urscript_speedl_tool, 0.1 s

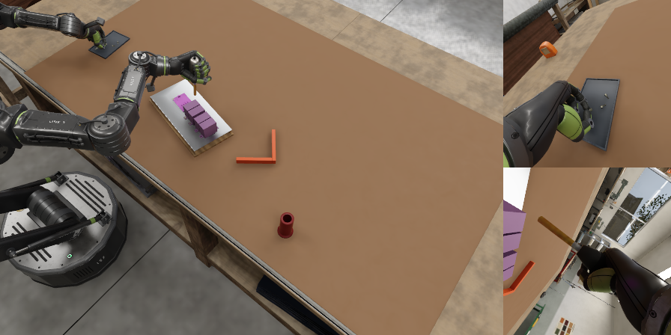R -132 896 914, 86 22 -46, 46 7 89, 0, tips 36 65 102, 20 36 70, 6 35 70, -9 31 65, -22 30 62. L -615 1093 1313, 20 98 5, 12 3 -99, 0, tips 18 -40 106, 19 -53 108, 7 -44 63, -10 -41 57, -22 -41 51. Base. Camera 1863, 0 84 54, 100 0 0

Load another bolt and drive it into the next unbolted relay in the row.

speedl(in_tool([0.076, 0.063, -0.172, -0.23, 0.65, 0.20]), a=5) # right
rq_move(255) # right
set_thumb([0.000, 0.000, 0.000]) # right
set_index([0.000, 0.000, 0.000]) # right
set_middle([0.000, 0.000, 0.000]) # right
set_ring([0.000, 0.000, 0.000]) # right
set_little([0.000, 0.000, 0.000]) # right
speedl(in_tool([0.067, 0.039, -0.083, -0.38, 0.02, 0.44]), a=5) # left
rq_move(255) # left
set_thumb([0.000, 0.000, 0.000]) # left
set_index([0.000, 0.000, 0.000]) # left
set_middle([0.000, 0.000, 0.000]) # left
set_ring([0.000, 0.000, 0.000]) # left
set_little([0.000, 0.000, 0.000]) # left
set_base([0.000, 0.000, 0.00])
